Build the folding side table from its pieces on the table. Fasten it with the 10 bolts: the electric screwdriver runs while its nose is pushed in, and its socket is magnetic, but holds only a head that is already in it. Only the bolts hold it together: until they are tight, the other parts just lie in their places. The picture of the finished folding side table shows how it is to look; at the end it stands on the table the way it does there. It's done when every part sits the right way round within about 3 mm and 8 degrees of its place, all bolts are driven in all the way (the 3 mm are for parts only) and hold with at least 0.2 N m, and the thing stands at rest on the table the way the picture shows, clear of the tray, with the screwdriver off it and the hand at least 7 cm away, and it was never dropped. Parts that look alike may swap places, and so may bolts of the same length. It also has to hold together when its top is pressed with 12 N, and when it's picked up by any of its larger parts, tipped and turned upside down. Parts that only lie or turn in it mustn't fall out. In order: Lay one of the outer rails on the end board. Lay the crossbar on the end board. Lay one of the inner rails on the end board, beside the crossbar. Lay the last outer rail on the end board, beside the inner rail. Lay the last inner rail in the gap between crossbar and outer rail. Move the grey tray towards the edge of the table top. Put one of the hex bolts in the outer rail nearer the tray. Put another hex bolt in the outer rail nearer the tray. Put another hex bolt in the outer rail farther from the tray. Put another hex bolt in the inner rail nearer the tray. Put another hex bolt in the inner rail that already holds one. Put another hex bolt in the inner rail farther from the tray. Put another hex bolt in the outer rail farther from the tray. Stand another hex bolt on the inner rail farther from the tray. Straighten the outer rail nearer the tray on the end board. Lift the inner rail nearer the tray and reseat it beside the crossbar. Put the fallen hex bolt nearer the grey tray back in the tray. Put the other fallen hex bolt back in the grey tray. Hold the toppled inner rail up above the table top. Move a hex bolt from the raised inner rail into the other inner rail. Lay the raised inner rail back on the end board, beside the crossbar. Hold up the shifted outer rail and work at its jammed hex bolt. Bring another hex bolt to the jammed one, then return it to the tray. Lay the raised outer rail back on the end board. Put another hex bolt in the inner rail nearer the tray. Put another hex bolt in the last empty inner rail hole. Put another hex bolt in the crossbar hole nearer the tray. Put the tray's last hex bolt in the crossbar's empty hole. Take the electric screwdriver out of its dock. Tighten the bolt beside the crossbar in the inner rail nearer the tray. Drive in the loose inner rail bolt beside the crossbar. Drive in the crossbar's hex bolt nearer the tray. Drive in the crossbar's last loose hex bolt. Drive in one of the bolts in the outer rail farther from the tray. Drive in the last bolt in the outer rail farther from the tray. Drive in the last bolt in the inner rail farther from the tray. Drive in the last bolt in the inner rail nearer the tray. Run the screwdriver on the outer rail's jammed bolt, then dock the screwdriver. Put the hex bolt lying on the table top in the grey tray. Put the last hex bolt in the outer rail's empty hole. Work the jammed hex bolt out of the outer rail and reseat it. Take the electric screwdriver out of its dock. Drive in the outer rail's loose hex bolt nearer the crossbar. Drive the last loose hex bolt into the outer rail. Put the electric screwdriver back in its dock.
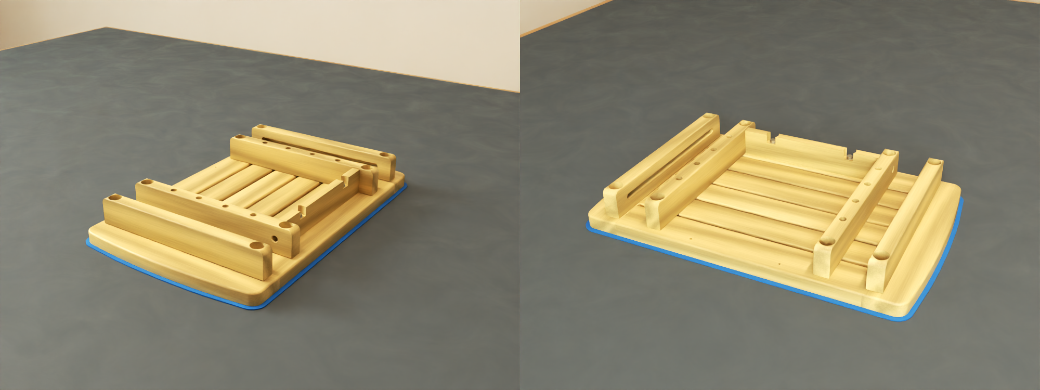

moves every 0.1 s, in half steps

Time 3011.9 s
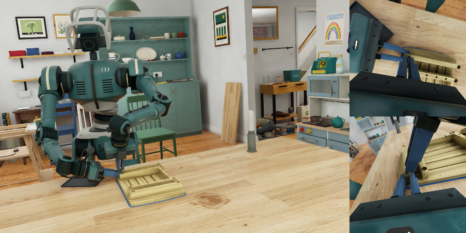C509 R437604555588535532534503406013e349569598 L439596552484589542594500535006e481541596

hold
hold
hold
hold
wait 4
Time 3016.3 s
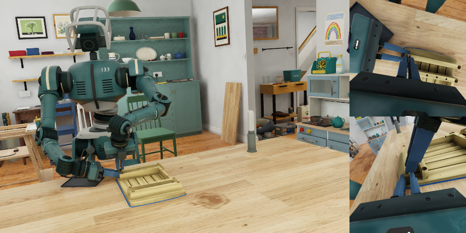C509 R437604555588535532534502406013e349569598 L438596552484589542594500535006e481541596

hold
hold
hold
hold
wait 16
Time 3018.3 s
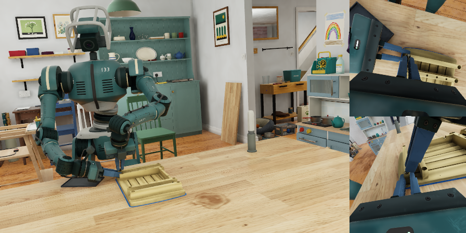C509 R437604555588535532534502406013e349569598 L438596552484589542594500535006e481541596

hold
hold
hold
hold
hold
hold
L503502500
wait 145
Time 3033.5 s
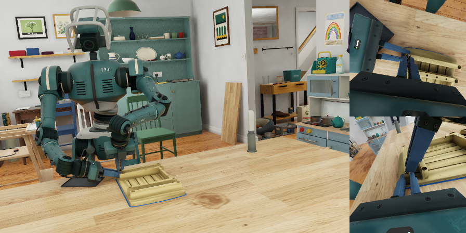C509 R437604555588535532534502406013e349569598 L438596552484589542594500535006e481541596

hold
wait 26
L502502501497500498500
L502502501491500496500
L502502501488500496500
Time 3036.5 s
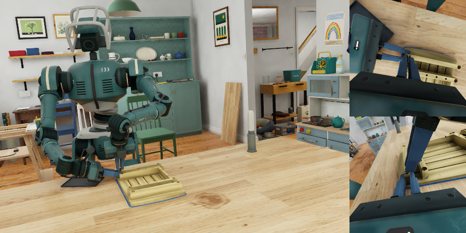C509 R437604555588535532534501406013e349569599 L438596553485591538594500535006e483541597

L502502501490500497500
L502502501492500497500e515496504
hold
L503504500497500498500
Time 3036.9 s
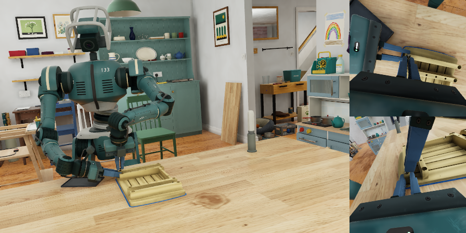C509 R437604555588535532534501406013e349569599 L438596553487593534594501535006e486541598

hold
hold
hold
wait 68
L501502498497498498500
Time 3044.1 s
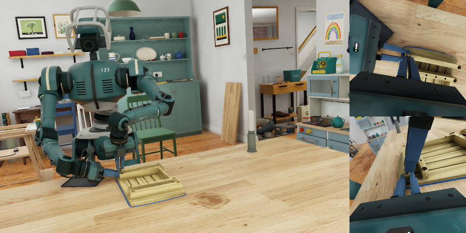C509 R437604555588535532534501406013e349569599 L438596553487593533594500535006e486541598

L500502500492498497500
L502500501490500497500
L502500501491500498500
L500500500494500498500
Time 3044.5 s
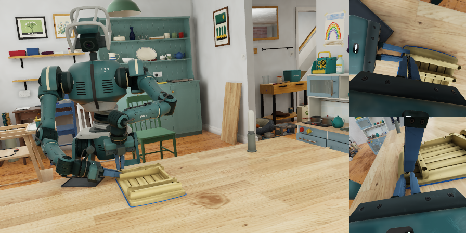C509 R437604555588535532534501406013e349569599 L438596553489595527593501536006e488541599

hold
hold
hold
hold
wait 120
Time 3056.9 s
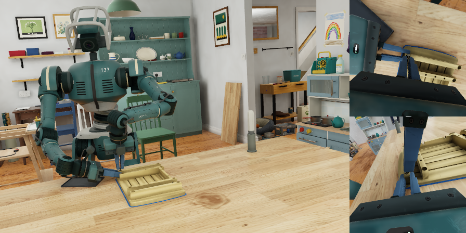C509 R437604555588535532534501406013e349569599 L438596553489596527593501536006e488541599

L500500500496496502500
L500500500488490509500
L499500502486488509500
L500502503489494504500
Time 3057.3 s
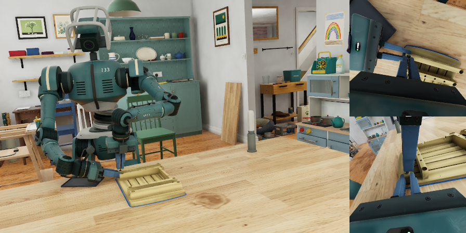C509 R437604555588535532534501406013e349569599 L438596554483597519591508541006e493542602

hold
hold
hold
hold
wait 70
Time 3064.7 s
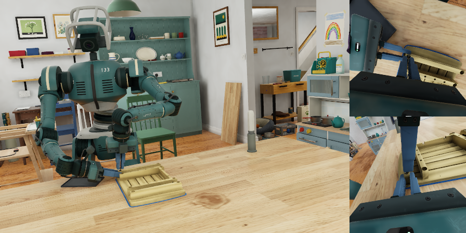C509 R437604555588535532534501406013e349569599 L438596554483597518591508541006e494543603

L500500500504500501500
L501500498510498503500
L501500498516498505500
L501502498518500506500
